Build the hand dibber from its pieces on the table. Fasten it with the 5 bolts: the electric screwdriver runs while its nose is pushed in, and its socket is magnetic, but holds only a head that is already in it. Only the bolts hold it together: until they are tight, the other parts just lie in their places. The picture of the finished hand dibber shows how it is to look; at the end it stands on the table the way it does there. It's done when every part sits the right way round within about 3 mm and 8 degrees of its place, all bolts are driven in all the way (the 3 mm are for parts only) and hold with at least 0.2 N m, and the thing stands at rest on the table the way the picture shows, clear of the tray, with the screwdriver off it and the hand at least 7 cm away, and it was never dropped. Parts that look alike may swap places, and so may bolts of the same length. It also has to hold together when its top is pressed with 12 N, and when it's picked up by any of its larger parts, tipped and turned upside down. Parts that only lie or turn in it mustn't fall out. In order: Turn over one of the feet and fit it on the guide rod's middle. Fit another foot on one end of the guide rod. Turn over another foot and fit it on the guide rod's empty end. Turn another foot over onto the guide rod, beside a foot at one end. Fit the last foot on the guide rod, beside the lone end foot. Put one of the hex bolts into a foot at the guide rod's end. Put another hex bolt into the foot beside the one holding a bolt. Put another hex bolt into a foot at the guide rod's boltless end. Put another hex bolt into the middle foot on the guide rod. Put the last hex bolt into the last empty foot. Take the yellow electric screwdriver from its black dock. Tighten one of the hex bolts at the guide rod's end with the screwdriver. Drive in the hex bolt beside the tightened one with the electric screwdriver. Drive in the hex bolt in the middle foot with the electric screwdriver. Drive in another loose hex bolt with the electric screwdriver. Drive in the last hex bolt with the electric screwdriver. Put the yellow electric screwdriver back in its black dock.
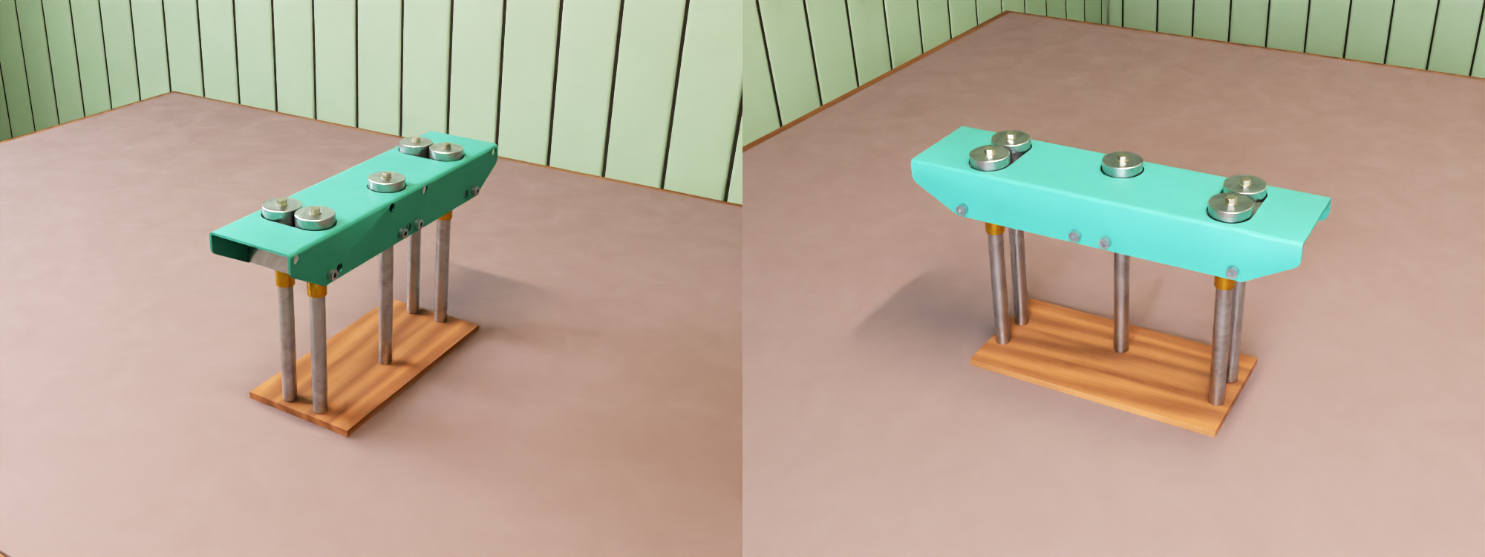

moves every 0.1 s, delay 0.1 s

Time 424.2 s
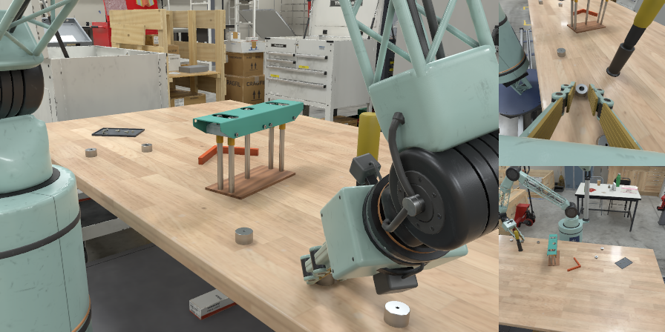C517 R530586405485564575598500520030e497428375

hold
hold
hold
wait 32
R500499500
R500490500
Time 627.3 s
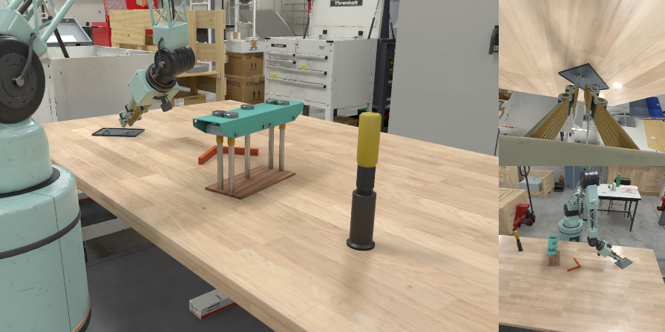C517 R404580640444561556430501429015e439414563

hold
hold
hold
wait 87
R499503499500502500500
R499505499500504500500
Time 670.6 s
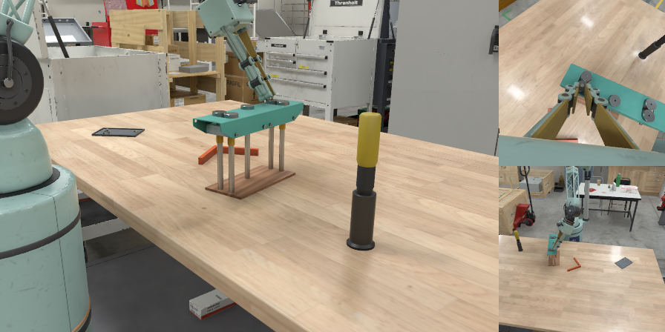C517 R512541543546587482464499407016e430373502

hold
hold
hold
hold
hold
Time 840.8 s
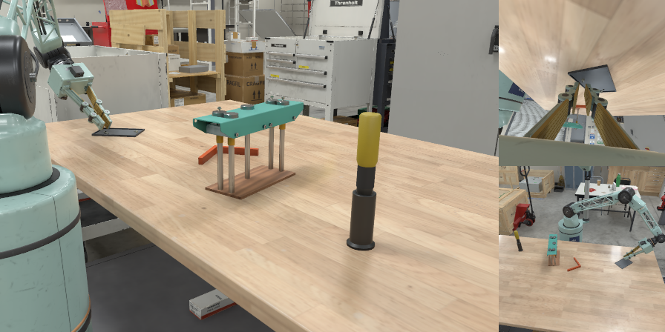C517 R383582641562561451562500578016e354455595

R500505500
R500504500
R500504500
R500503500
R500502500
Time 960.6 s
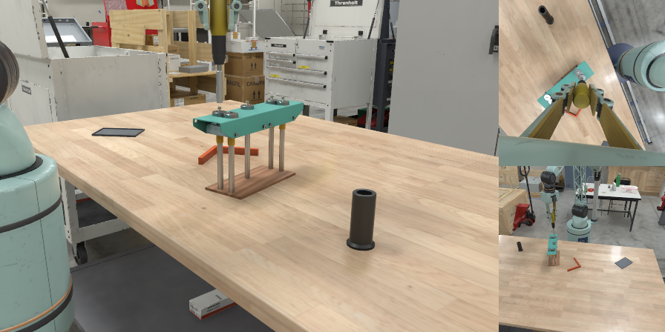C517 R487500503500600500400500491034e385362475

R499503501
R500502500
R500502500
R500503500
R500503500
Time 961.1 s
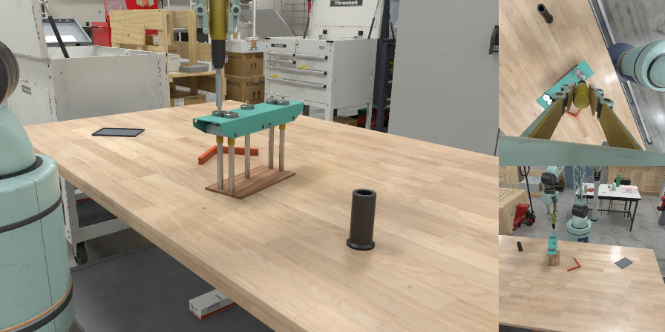C517 R487502503500600500400500491034e386362475

R500504500
R500505500
R500506500
hold
R500505500
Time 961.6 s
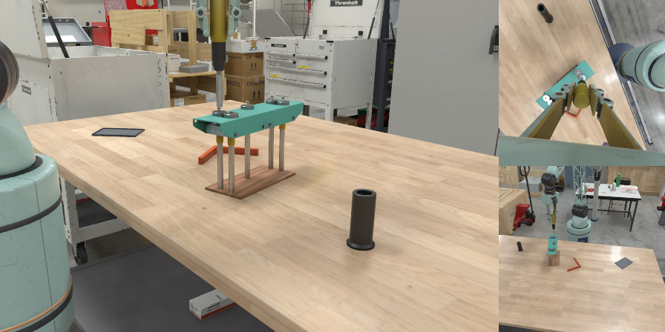C517 R487503503500600500400500492034e387362476

R499505500
hold
hold
R500506500
hold
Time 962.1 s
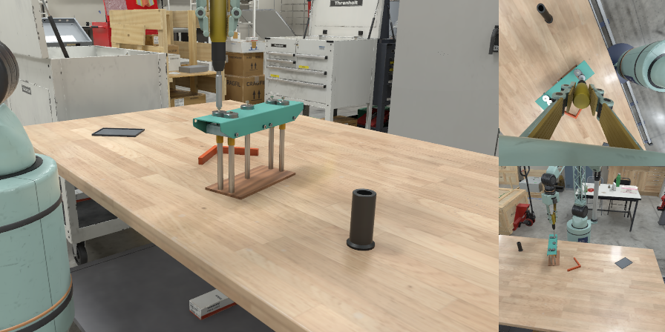C517 R487503503499600500400499491034e387362476

hold
R500503501
hold
hold
hold
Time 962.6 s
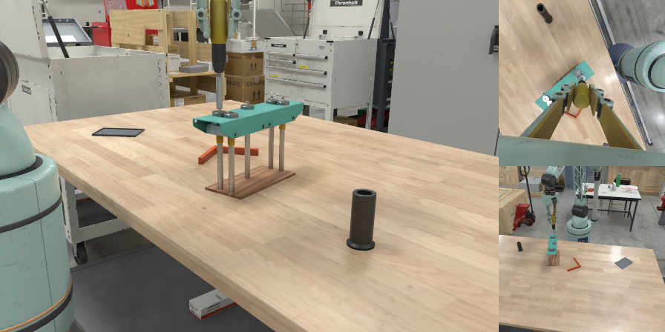C517 R487504503499600499400499492034e388362476

hold
hold
R499504500
hold
hold
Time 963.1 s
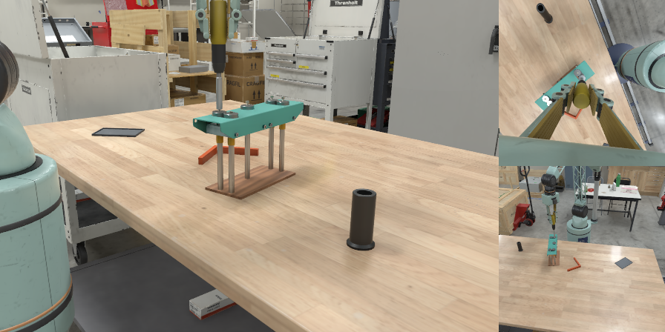C517 R487504503500600499400500492034e388362476

R500503500
hold
hold
hold
hold
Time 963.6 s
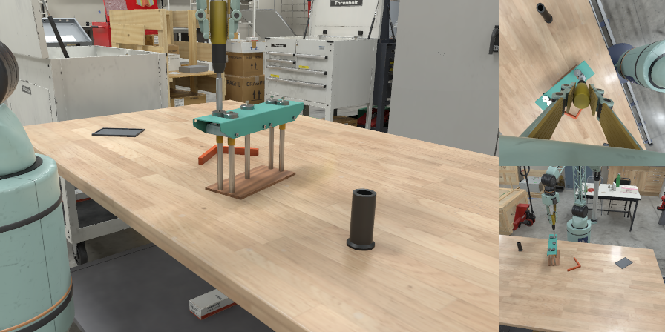C517 R487504503500600500400499491034e388362476

R500504500
hold
hold
hold
hold
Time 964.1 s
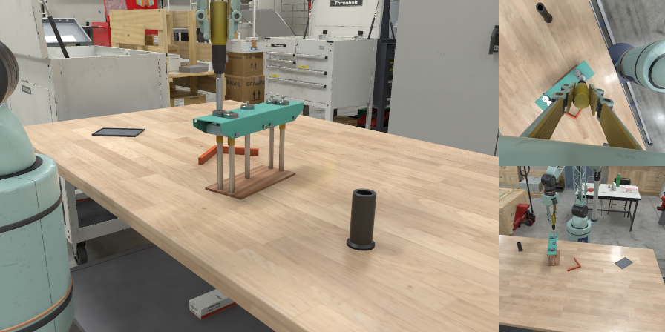C517 R487504503499600500400499491034e388362476

hold
R499504500
hold
hold
hold
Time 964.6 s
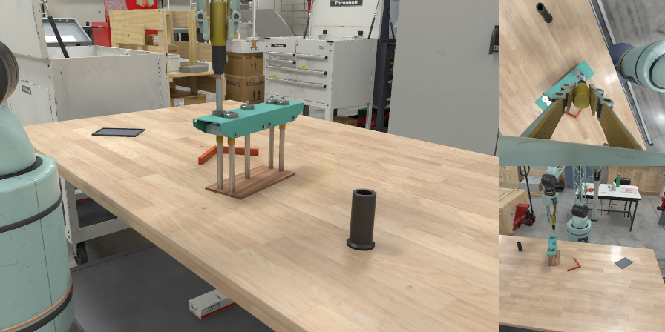C517 R487504503500600500400500491034e388362476

hold
hold
hold
R500503501
hold
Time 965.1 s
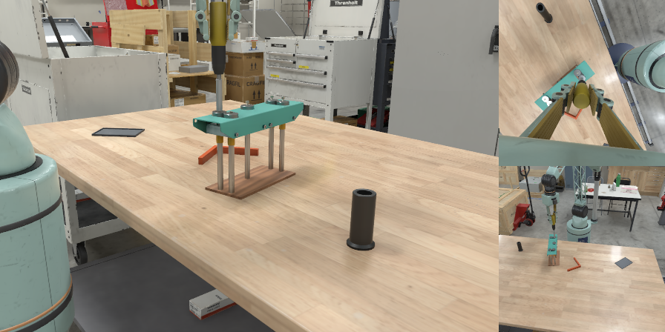C517 R487505503500600500400500491034e388362476

hold
R500504500
hold
hold
hold
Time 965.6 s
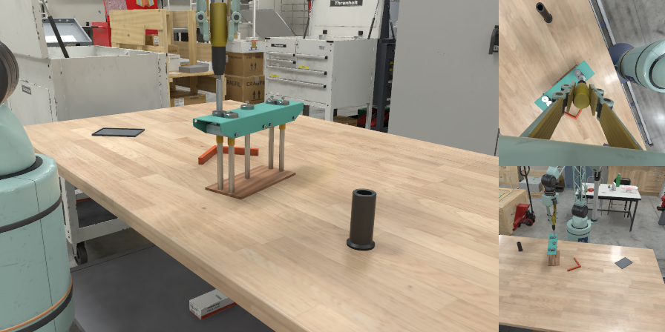C517 R487505503499600499400499492034e388362476

hold
hold
hold
hold
hold
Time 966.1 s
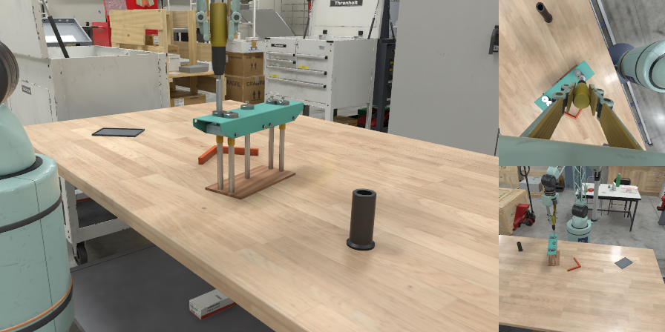C517 R487505503499600499400499491034e388362476

hold
hold
hold
R500500500
R500493500
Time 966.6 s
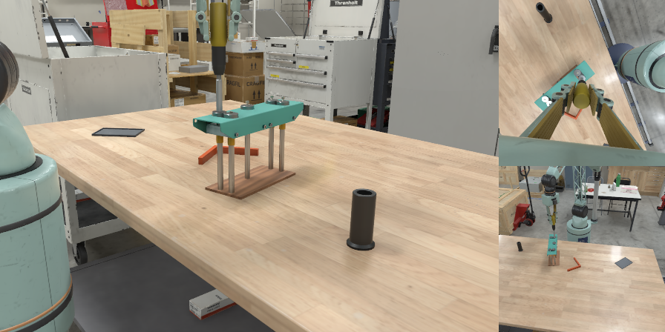C517 R487505503499600499400499491034e388362476

R502485503
R507478509
R514477518
R522485527
R525494532
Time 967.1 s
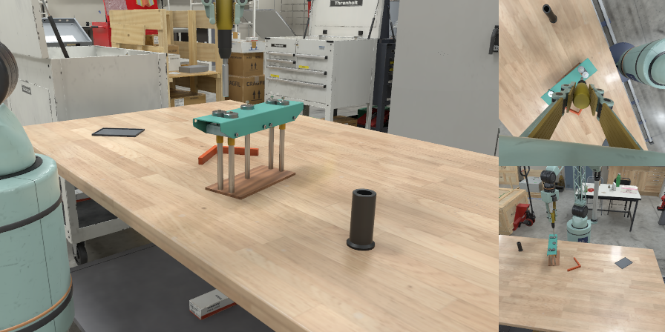C517 R491496508500600500400500492034e387362476

R522500529
R516503522
R512505515
R508506510
R505505506
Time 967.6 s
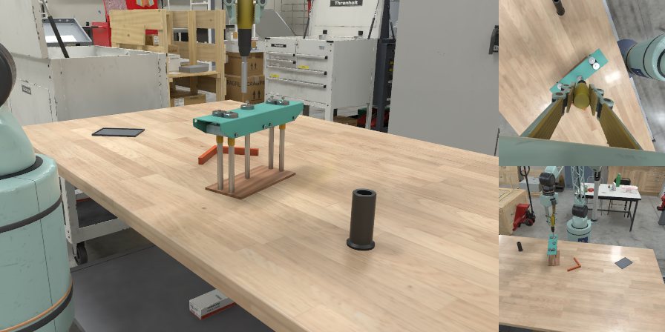C517 R501497521499600499400499491034e400363482

R503503503
R501503501
R500502501
R500502501
hold
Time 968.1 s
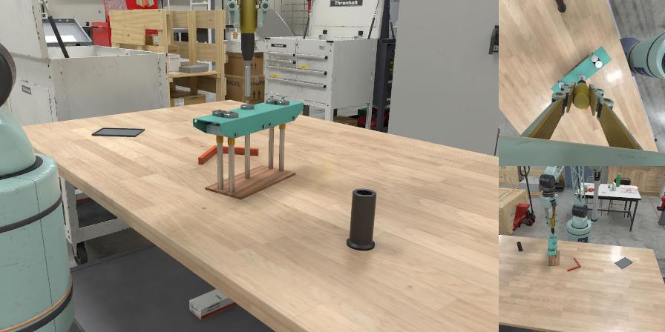C517 R502499522500600500400500492034e402364483

hold
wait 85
R500500500
R499501500
R499502500
R500503500
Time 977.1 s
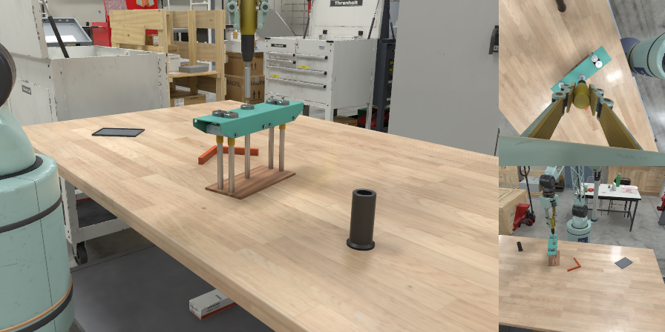C517 R502500522500600500400500491034e403364483

R500503500
R500503500
R500502500
R500503500
R500504500
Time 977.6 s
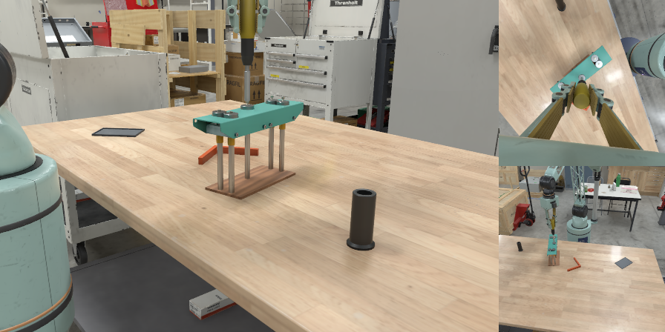C517 R502502522500600500400500492034e404364483

R500505500
R500505500
R500505501
R500505500
hold
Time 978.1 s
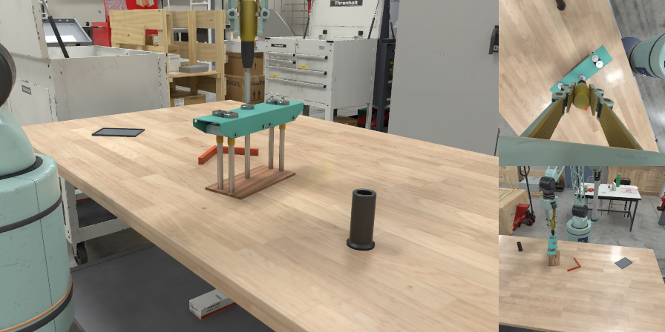C517 R502503522500600500400500492034e404364484

hold
hold
R499503500
hold
hold
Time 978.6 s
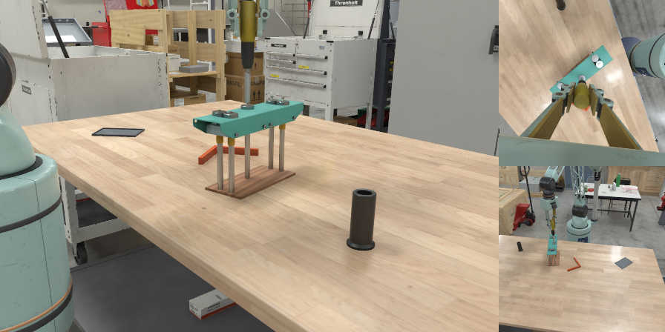C517 R502504522500600500400500492034e404364484

R500503500
hold
R500504500
hold
hold
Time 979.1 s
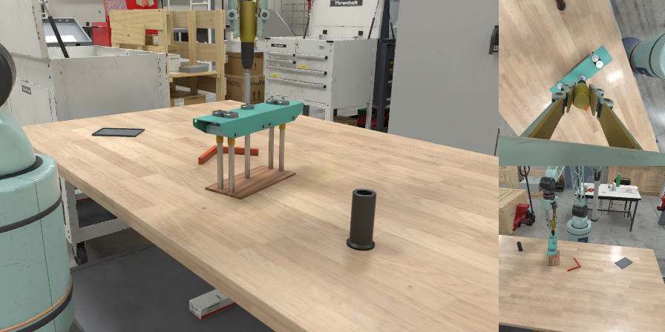C517 R502504522500600500400500491034e404364484

hold
hold
hold
R500503500
hold
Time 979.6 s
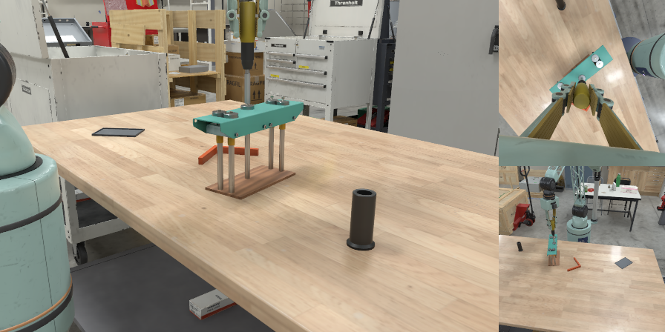C517 R502504522500600500400500491034e404364484

hold
R500503500
hold
hold
R500503500
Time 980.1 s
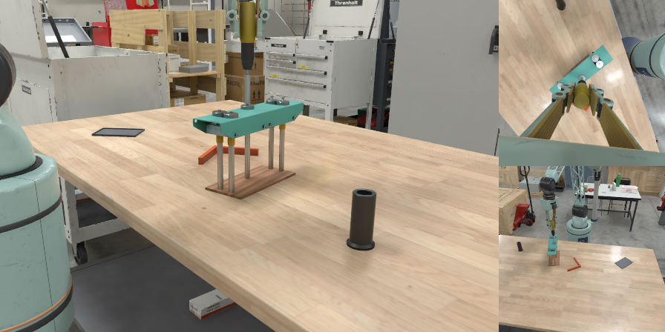C517 R502504522500600500400500491034e404364484

hold
hold
R500503500
hold
R500503500
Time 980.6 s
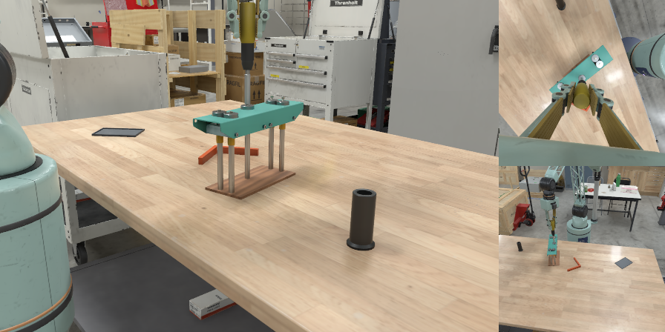C517 R502504522500600500400500491034e405364484

R500503500
hold
R500503500
hold
R500503500
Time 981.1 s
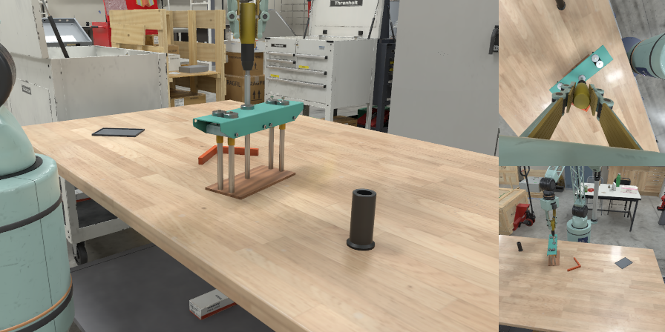C517 R502504522500600500400500491034e405364484

hold
R500503500
hold
R500504500
hold
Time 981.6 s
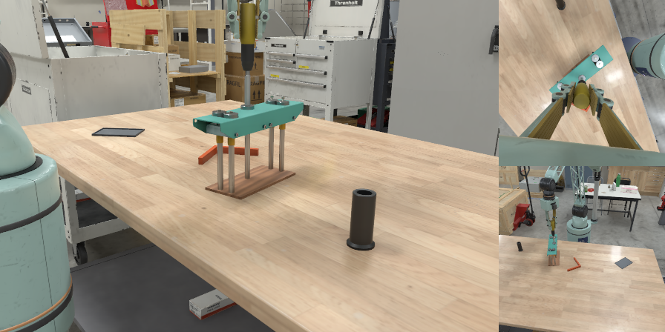C517 R502505522500600500400500491034e405364484

hold
hold
hold
hold
hold
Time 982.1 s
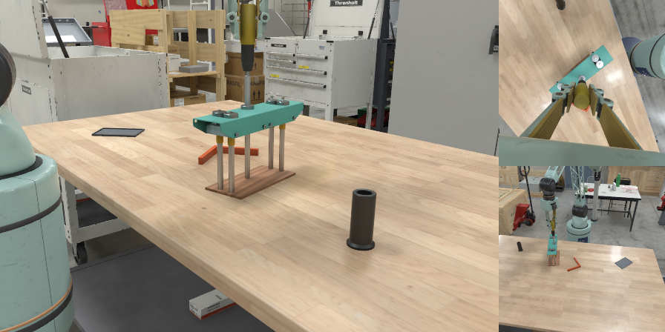C517 R502505522500600500400500491034e405364484

hold
R500503500
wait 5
R500501500
R500494500
R501487502
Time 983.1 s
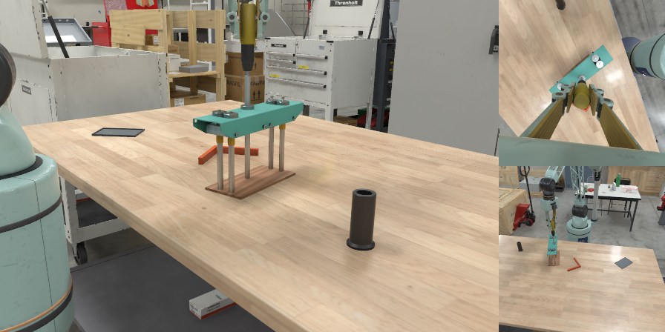C517 R502504522500600500400500491034e405364484

R505480508
R512477517
R521483527
R526492534
R523499531
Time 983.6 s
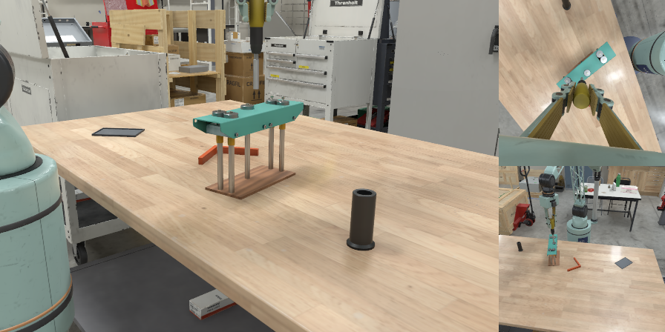C517 R508496530499600499400499492034e407365486

R518503524
R513505516
R509505511
R505505506
R503504503
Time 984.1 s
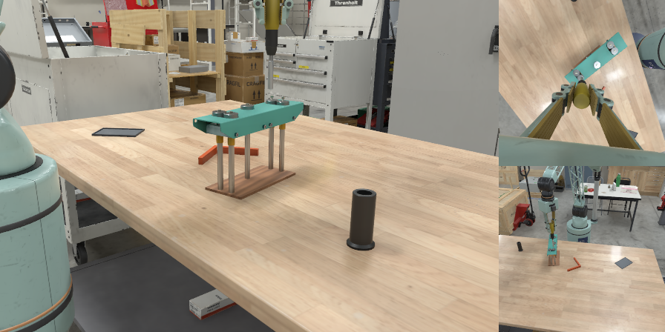C517 R516498541499600500400499491034e418368493

R501503501
R501502501
hold
R500501500
hold
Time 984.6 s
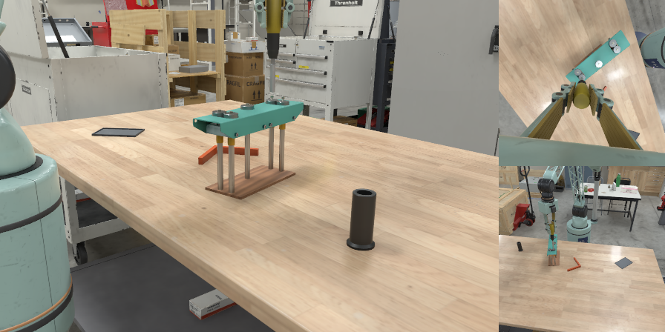C517 R517500541500600500400500491034e419368493

hold
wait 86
R500500500
R501502500
R501503500
R500503500
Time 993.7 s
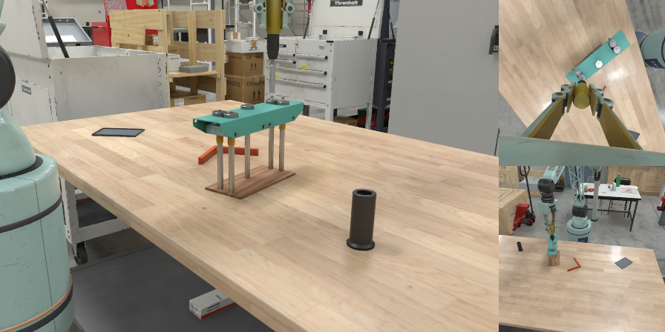C517 R517500541500600500400500491034e419369494

R499503500
R500503500
R500503500
R500504500
R500505500
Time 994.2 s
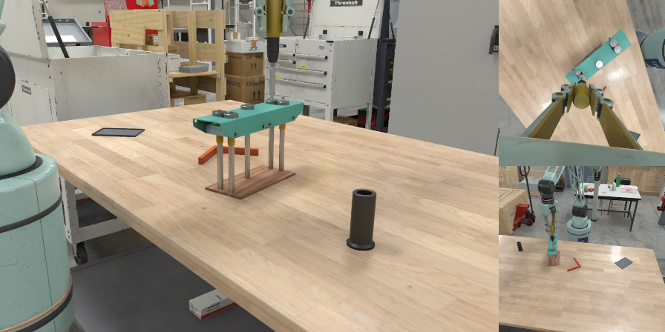C517 R517502541499600500400499491034e420369494

R500506500
R500506500
R501506500
hold
hold
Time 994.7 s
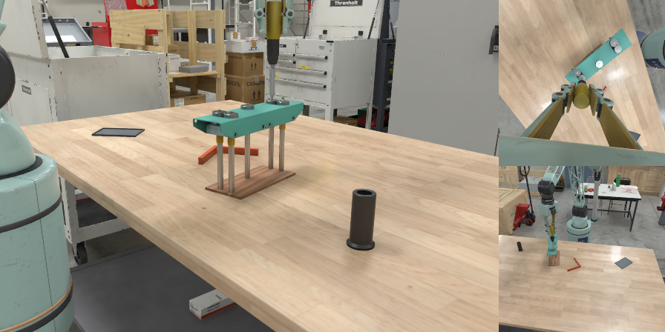C517 R517503541499600500400499491034e421369494

hold
R500505500
hold
R500505500
hold
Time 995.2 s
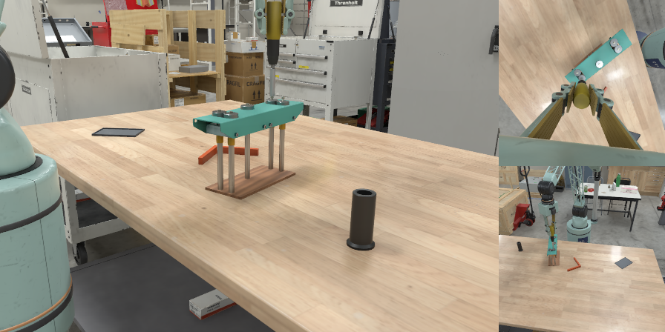C517 R517503541499600500400499491034e421369494

R500505500
hold
hold
hold
R500504500
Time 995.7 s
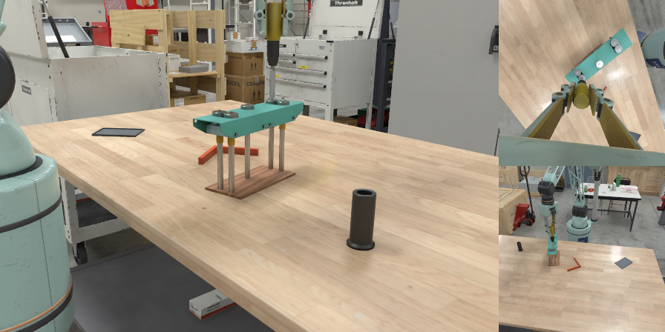C517 R517504541499600500400499491034e421369494

hold
hold
hold
hold
hold
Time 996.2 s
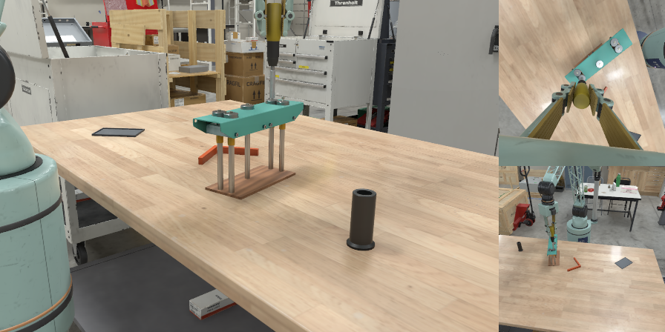C517 R517504541499600500400499491034e421369494

hold
hold
R500504499
hold
hold
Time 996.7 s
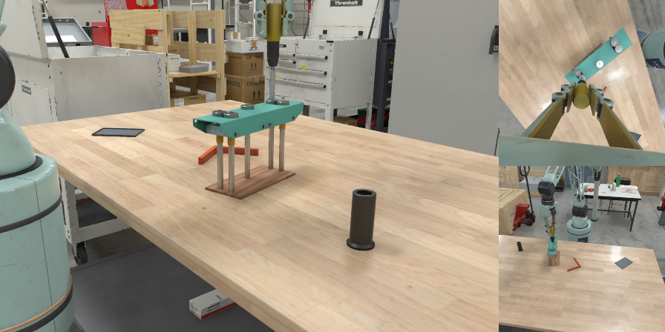C517 R517504541499600500400499491034e421369494

hold
hold
hold
R500503500
hold
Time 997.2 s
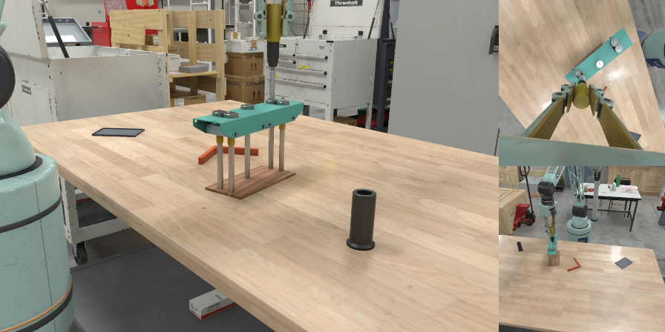C517 R517504541499600500400499491034e421369494

R500504500
hold
hold
hold
hold
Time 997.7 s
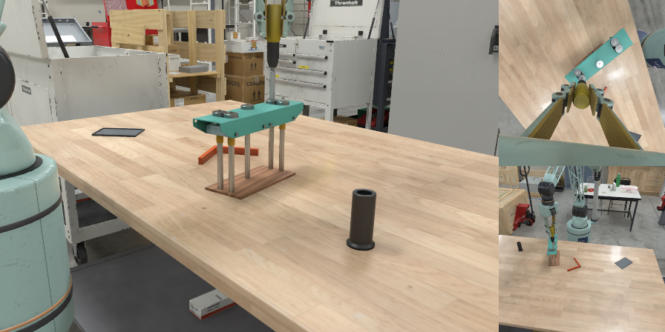C517 R517505541499600500400499491034e421369494

hold
hold
R500503500
hold
hold
